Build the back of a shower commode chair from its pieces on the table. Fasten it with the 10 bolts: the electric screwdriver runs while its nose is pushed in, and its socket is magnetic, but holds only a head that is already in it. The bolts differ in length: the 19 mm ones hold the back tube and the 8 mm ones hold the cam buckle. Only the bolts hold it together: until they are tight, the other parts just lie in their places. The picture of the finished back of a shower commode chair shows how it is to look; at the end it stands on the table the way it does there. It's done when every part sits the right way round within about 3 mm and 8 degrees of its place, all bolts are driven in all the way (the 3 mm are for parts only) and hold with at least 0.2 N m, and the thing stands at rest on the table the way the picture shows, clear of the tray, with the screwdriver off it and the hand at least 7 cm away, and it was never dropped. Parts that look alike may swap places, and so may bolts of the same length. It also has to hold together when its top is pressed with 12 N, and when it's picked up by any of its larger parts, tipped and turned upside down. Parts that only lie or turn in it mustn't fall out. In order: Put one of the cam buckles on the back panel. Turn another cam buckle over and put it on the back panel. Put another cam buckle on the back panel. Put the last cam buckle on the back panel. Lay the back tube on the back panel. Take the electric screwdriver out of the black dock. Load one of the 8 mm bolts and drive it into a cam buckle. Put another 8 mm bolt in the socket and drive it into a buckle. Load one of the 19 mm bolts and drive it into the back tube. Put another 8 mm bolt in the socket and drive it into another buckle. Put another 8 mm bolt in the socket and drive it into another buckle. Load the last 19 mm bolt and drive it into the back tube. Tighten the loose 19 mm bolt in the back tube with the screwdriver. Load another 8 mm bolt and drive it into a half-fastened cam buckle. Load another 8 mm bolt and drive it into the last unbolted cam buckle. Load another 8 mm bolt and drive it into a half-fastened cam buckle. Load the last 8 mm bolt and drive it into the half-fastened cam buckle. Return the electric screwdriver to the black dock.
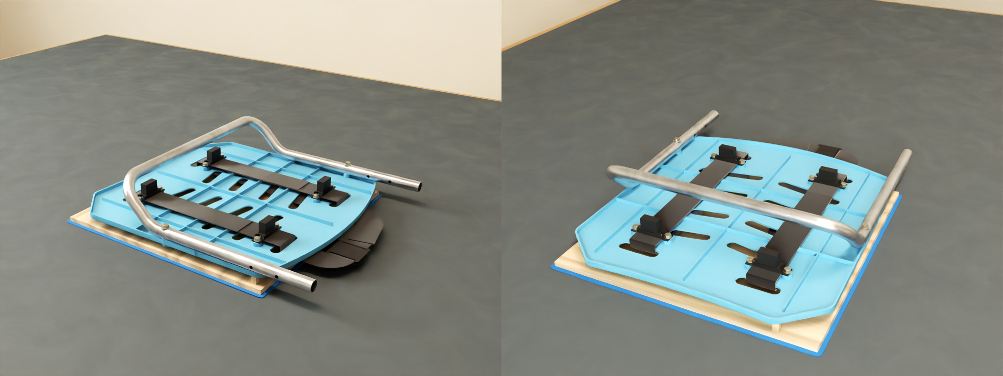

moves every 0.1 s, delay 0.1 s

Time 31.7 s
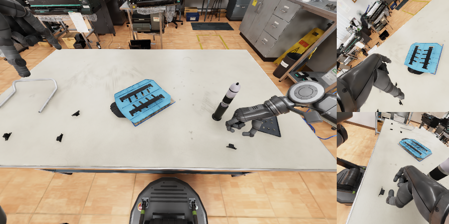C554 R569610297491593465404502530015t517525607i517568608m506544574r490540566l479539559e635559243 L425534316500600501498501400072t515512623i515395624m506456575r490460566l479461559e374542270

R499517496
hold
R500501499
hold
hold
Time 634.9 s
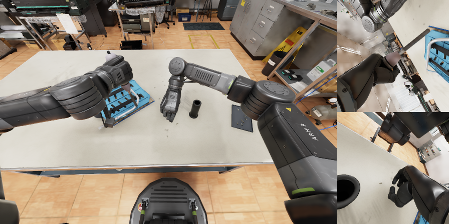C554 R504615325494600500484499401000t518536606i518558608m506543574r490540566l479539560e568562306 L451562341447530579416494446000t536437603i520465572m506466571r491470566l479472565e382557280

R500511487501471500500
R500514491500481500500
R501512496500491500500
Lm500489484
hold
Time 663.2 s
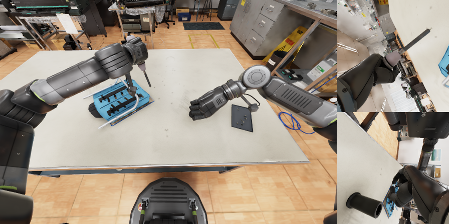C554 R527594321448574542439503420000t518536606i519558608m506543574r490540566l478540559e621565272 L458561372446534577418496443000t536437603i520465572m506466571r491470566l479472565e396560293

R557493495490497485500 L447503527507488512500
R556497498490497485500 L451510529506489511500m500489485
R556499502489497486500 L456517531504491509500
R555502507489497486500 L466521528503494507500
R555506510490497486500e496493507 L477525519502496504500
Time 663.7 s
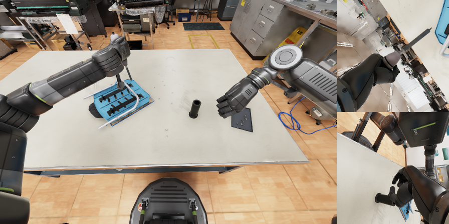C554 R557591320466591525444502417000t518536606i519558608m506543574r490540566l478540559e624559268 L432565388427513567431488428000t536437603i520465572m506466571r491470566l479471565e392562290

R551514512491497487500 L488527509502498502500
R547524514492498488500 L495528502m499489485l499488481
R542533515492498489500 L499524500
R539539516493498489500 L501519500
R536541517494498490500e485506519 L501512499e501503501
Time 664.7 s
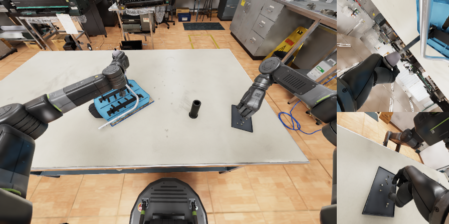C554 R593617331493600502450498413000t518536606i519558608m506543574r490540566l478540559e615561280 L427580392425509565434487426000t536437603i519465571m505466571r491470566l479472565e393568289

Lm500489485r498486489
hold
hold
hold
hold
Li502490483
Lr499486489
hold
hold
Lm501489485
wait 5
L500500499m500489484
L500501499
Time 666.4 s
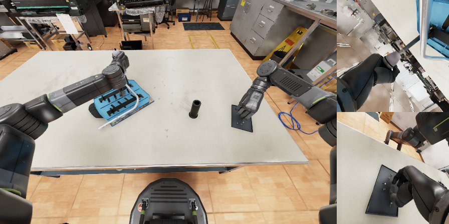C554 R593620331494600502450499413000t518536606i519558608m506543574r490540566l478540559e615562280 L427580392425509565434487426000t536437603i520465572m506466571r491470566l479472565e393568289

L500502499
L499501499m499489485r498486488
L499500500
hold
hold
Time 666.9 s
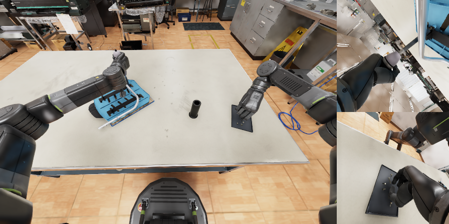C554 R593620331494600503450499413000t518536606i519558608m506543574r490540566l478540559e615562280 L427581392425509565434487426000t536437603i520465571m505466571r491470566l479472565e393569289

L498498498
L498499497
L499499496
L501499497r498486489
L502499499
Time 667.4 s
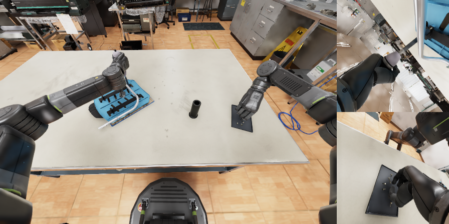C554 R593620331494600503450499413000t518536606i519558608m506543574r490540566l478540559e615562280 L427581392425509565434488426000t536437603i520465572m505466571r491470566l479472565e393569289

L502499501
L501499501m500489485
L499499501
L498499500l500487481
L498499499
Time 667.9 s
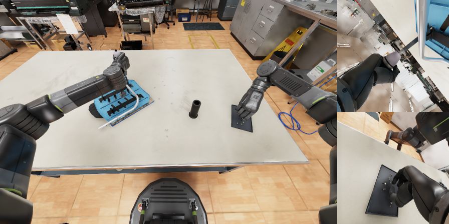C554 R593620331494600503450499413000t518536606i519558608m506543574r490540566l478540559e615562280 L427581392425510566434487426000t536437603i520465572m505466571r491470566l479471565e393569289

L498499497
L499499497
L500499497
hold
L500497499
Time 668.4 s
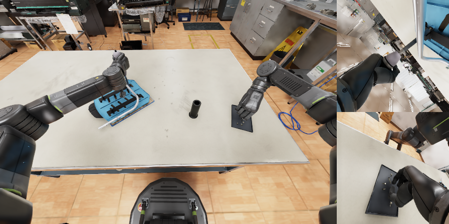C554 R593620331494600502450499413000t518536606i519558608m506543574r490540566l478540559e615562280 L427582392425509565434487426000t536437603i520465572m505466571r491470566l479471565e393569289

L500498500m501489485
Ll499488482
hold
hold
hold
Lm500489485l499488482
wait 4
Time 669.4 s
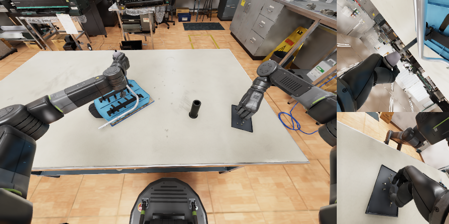C554 R593620331494600502450499413000t518536606i519558608m506543574r490540566l478540559e615562280 L427582392425509565434487426000t536437603i520465572m505466571r491470566l478472565e393569289

Lm499489485
Ll498488482
Lr499486488
hold
hold
Ll499488482
hold
hold
hold
Lm500489485
hold
Lr498486489l500488482
hold
hold
hold
Ll499488481
hold
hold
hold
hold
Lm501489485
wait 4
L499499499m500489485
L499500499
hold
Lr498486489
L499499499
L499499498
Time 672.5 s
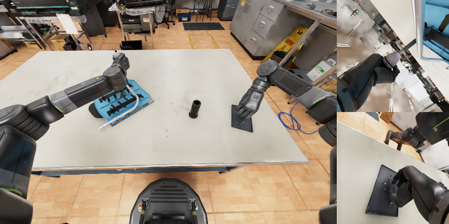C554 R593620331494600502450499413000t518536606i519558608m506543574r490540566l478540559e615562280 L427582392425509565434487426000t536437603i520465572m506466571r491470566l479472565e393570289

Lm499489485
L500498498
L501498499
L501499500
hold
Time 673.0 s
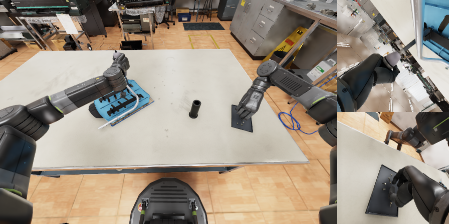C554 R593620331494600502450499413000t518536606i519558608m506543574r490540566l478540559e615562280 L427582392425509565434488426000t536437603i520465572m505466571r491470566l479471565e393570289

L499499500
hold
L498499499
L499499498m500489485
hold
L500499499
hold
Lr498487488
hold
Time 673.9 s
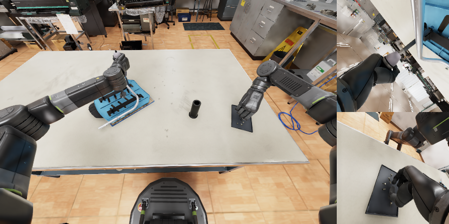C554 R593620331494600503450499413000t518536606i519558608m506543574r490540566l478540559e615562280 L427583392425510565434487426000t536437603i520465571m505466571r491470566l479472565e393570289

hold
hold
hold
Lr498486489
hold
Lm501489485
hold
hold
hold
hold
Lm500489485
Lr499486489
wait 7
Lm499489485
hold
hold
hold
hold
Lm500489485
hold
hold
Lr498487488
L500500499
L500501499
L500502499
L500503499
L500504499
L500504499
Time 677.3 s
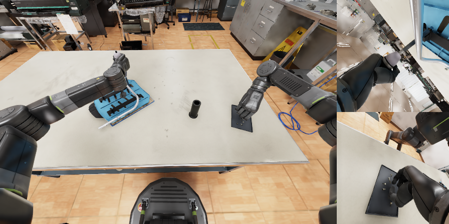C554 R593620332494600503450499413000t518536606i519558608m506543574r490540566l478540559e615562280 L427583392425510565434488426000t536437603i520465572m505466571r491470566l479472565e393570289

hold
hold
L499503499m501489485
hold
L500503498
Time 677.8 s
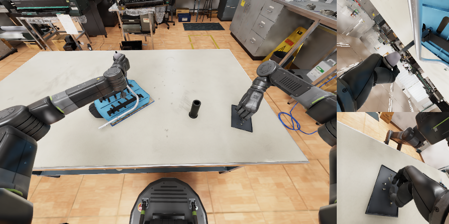C554 R593620332494600503450499413000t518536606i519558608m506543574r490540566l478540559e615562280 L427584393425510565434488426000t536437603i520465571m506466571r491470566l479472565e393570289

hold
Lm500489485r499486489
L500503499
hold
Lr498486489
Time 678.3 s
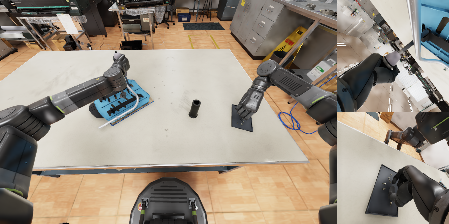C554 R593620332494600503450499413000t518536606i519558608m506543574r490540566l478540559e615562280 L427584392425510565434488426000t536437603i520465572m506466571r491470566l479472565e393571289

Ll500487482
hold
L501503499
hold
hold
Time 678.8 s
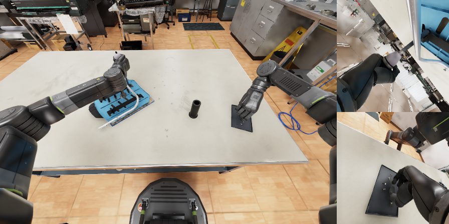C554 R593620332494600503450499413000t518536606i519558608m506543574r490540566l478540559e615562280 L427584393425510565434488426000t536437603i520465572m506466571r491470566l479471565e393571289

hold
L500503499
Ll499488482
hold
R502500498500501499500
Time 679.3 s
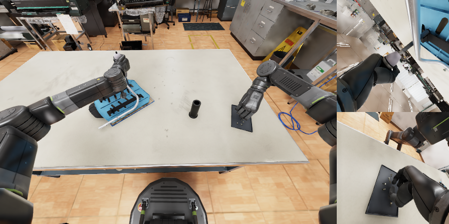C554 R593620332494600503450499413000t518536606i519558608m506543574r490540566l478540559e615562280 L427584393425510565434488426000t536437603i520465572m506466571r491470566l479471565e393571289

R507503495500502499500
R512505492500503500500 Lm499489485
R513506491500503500500 L501503499l499488482
R510505493500503500500
R505505497 Lm500489485
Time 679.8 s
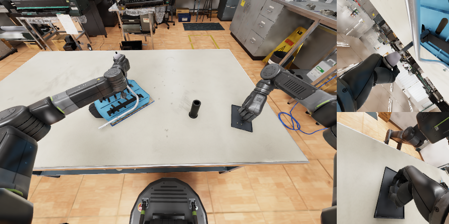C554 R598622329495600503447499415000t518536606i519558608m506543574r490540566l478540559e617563278 L427584393425510565434488426000t536437603i520465571m505466571r491470566l479472565e393571289

R501505499
R500504500
R500503499 L500502499
R500502499 L500500498
R499502499 L500498498
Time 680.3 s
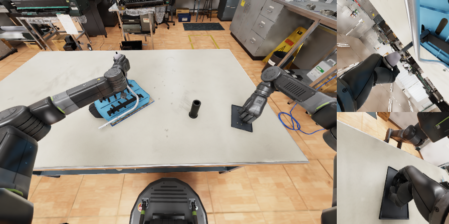C554 R599625329495600503446499416000t518536606i519558608m506543574r490540566l478540559e617564277 L427584393425510565434487426000t536437603i520465572m505466571r491470566l479471565e393571289

L500497498
L500498499
Ri499500500
L500499499
hold
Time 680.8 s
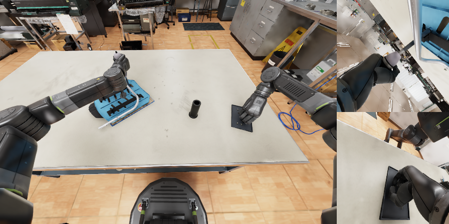C554 R599625329495600503446499416000t518536606i518558607m506543574r490540566l478540559e617564277 L427583392425510565434487426000t536437603i520465572m505466571r491470566l479471565e393570289

hold
Rt500499501 Lm501489485
Ri500501501
Ri499501501
Lm500489485
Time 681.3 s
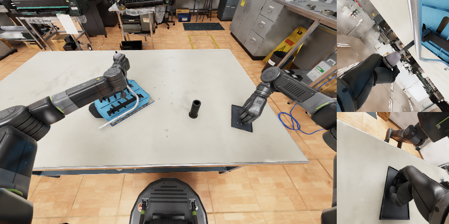C554 R599625329495600503446499416000t518536606i518558607m506543574r490540566l478540559e617564277 L427583392425510565434487426000t536437603i520465572m506466571r491470566l479471565e393570289

hold
Ri499501501
hold
Rt499499501i499501502 Lr499486488
hold
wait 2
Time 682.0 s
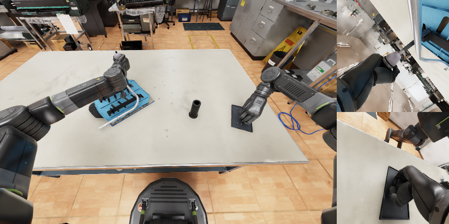C554 R599625329495600503446499416000t517536607i518558608m506543574r490540566l478540559e617564277 L427583392425510565434488426000t536437603i520465572m506466571r491470566l479471565e393570289

hold
hold
hold
Ri499502501
Rt501500500
hold
hold
Lr498486489
Lm499489485
hold
hold
Lm500489485
hold
hold
hold
hold
Ll499488481
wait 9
Rt500502500i500498501
Rt500504500i501495500 Lm501489485
hold
Rt500504500i501495500
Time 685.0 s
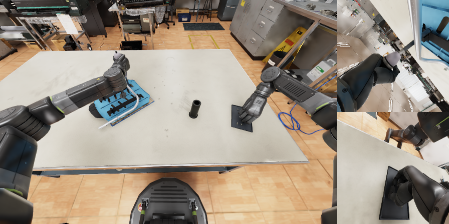C554 R599625329495600503446499416000t518539606i519554608m506543574r490540566l478540559e617564277 L427583392425510565434488426000t536437603i520465572m506466571r491470566l479472565e393570289

Rt500503500i500497500 Lm500489485r498487488
R500498499t500499500i499500500
R500496499t500501498i500498498m500500498r500500499l501500499
R500493500t501502498i501497498m500500497r500500497l501500497
R499492500t501503498i501496498m500500497
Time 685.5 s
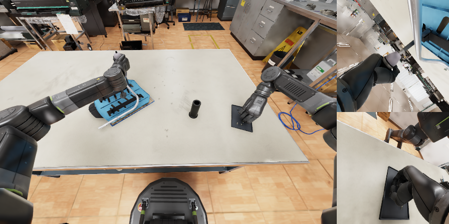C554 R599624328495600502446499416000t518540606i519553607m507543573r490540565l479540558e617564277 L427583392425510565434487426000t536437603i520465571m506466571r491470566l479472565e393570289

R499494499t500503499m500500497r500500497l500500498
Rm500500497r500500497l500500498
R500498499m500500497l500500498
Rm500500497r500500497l500501498
Rm500500497l500501498
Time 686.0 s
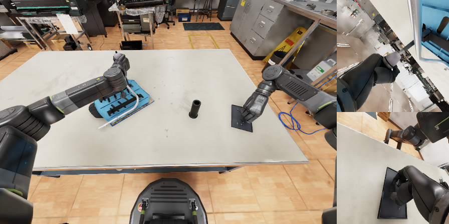C554 R599622329495600503446499416000t518540606i519553608m507543568r490540561l479540555e618563277 L427583392425510565434487426000t536437603i520465571m506466571r491470566l479472565e393570289

Rm500500497r500501498l500501498
Rm500501498
Rr500501499 Lr499486489
Rm500501499r500501499
hold
Rr500501499
Lr498486489
Lm499489485
hold
hold
Lm500489485
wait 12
R499497499501500501500 L500497499
R500494499502500502500 L500492499
